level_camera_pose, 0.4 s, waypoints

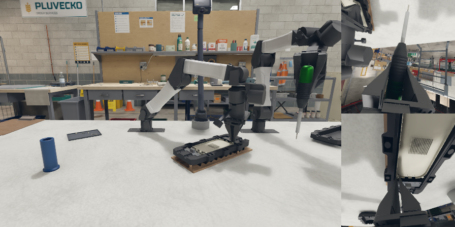R 243 259 678, 16 97 20, -78 0 62, 6. L 433 59 602, -58 57 -58, 71 0 -71, 35. Camera 312, 0 22 98, 100 0 0
R561565420516597520422500562006 L608515401442557442571500429035

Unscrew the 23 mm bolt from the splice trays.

R561565420516597520422500562017 L608515400441557442570500429025
